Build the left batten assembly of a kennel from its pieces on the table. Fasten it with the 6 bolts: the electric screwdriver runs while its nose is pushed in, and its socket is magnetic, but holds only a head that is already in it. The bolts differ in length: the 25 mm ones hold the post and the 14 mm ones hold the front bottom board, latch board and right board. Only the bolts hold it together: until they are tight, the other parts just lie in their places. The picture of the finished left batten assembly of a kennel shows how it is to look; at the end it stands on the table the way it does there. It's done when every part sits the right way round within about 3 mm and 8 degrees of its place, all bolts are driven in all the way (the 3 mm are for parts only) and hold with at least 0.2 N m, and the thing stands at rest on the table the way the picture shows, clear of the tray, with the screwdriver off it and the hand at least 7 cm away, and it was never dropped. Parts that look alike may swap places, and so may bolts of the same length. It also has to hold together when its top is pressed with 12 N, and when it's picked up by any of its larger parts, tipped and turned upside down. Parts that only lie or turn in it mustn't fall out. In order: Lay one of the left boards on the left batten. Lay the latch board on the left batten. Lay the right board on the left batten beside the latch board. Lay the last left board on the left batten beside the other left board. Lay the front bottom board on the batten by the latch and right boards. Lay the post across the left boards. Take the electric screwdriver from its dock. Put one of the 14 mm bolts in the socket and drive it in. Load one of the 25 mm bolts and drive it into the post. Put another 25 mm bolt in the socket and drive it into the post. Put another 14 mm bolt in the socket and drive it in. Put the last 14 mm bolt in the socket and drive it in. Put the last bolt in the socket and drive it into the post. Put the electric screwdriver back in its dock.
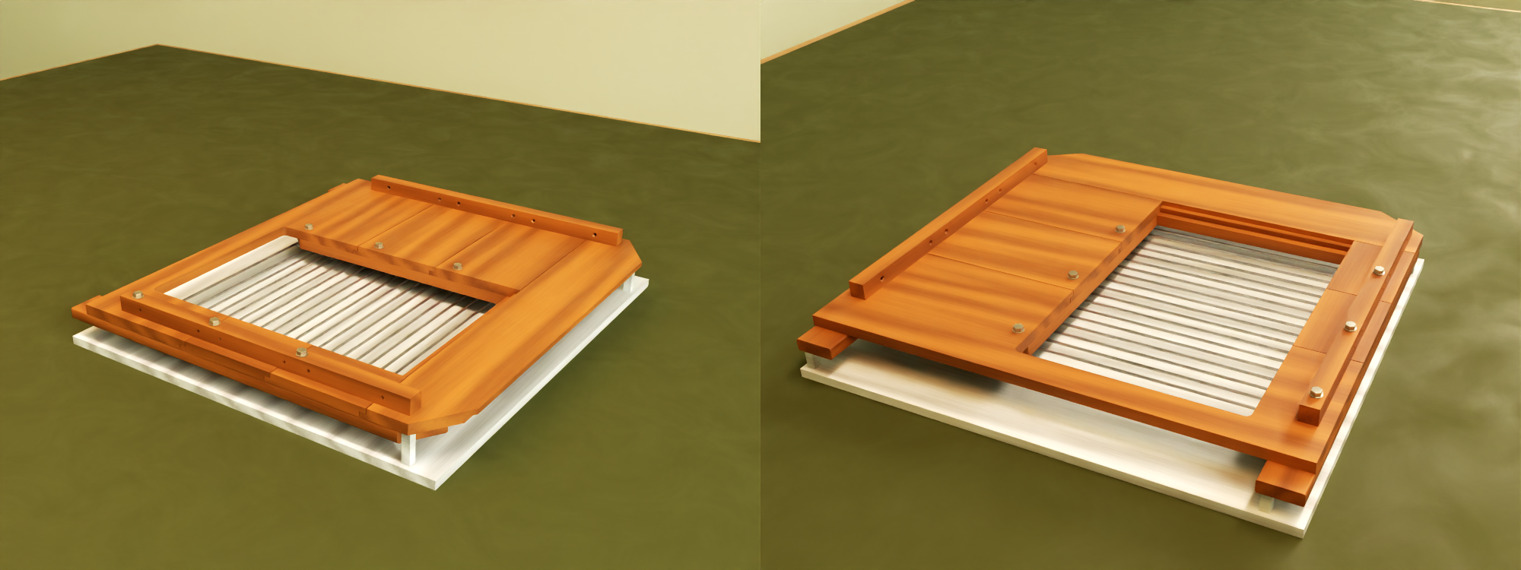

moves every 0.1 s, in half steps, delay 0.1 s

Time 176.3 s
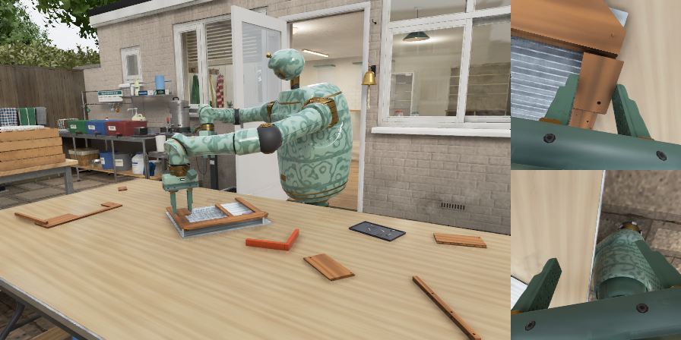C511 R439566684502600492523507597086e472518752 L437591534499600500409499458040e508528527

R498502522517498505500 L499520502
R499500510
L501502502
hold
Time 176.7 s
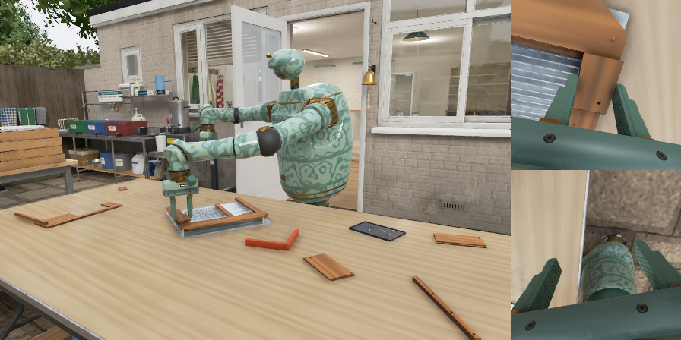C511 R439567686500600500522500598086e471517752 L437594534499600500409499458040e508530528

hold
hold
L500500500498500499500
hold
hold
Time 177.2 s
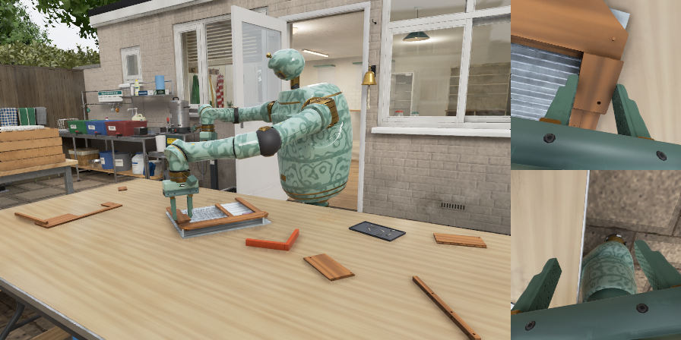C511 R439567686500600500522500598086e471517752 L437594534499600499409499458040e508530528

L502498501
hold
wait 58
L501502502
L500506506
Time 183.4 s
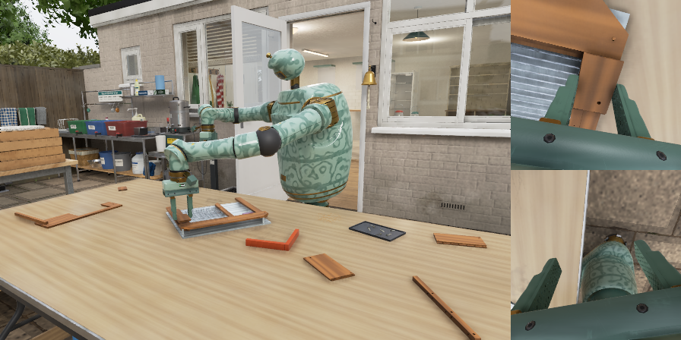C511 R439567686500600500522500598086e471517752 L437594535499600499409499458040e508530528

L500510508500502500500
L500510506
L501508502
hold
